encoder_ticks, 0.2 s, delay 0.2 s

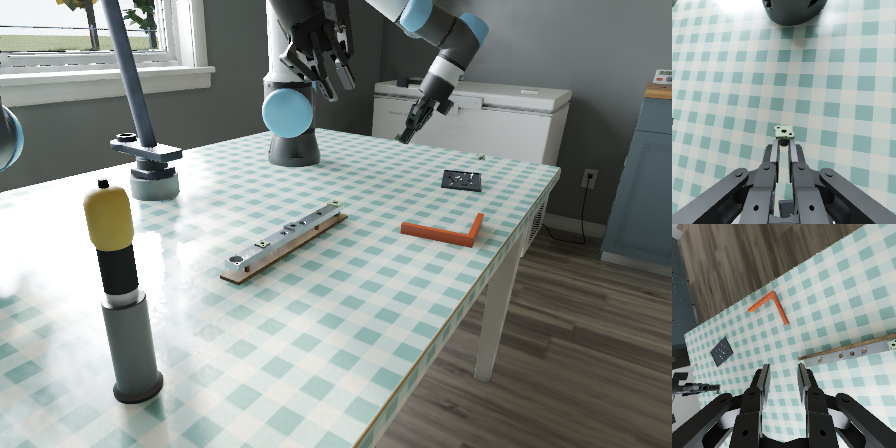R joints 37 2 111 142 86 59, 433 49 272, 34 34 -88, -27 -85 -44, 31. L joints -33 -1 124 96 89 -28, 385 465 114, -37 -26 -89, -14 97 -22, 9. Camera 843 -585 342, -49 78 -39, 84 54 3
2469,2074,3309,3661,3029,2716,31,1677,2033,3463,3138,3062,1734,9

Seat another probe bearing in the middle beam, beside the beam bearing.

2474,2126,3309,3726,3028,2725,31,1767,2071,3418,3056,2919,1945,7
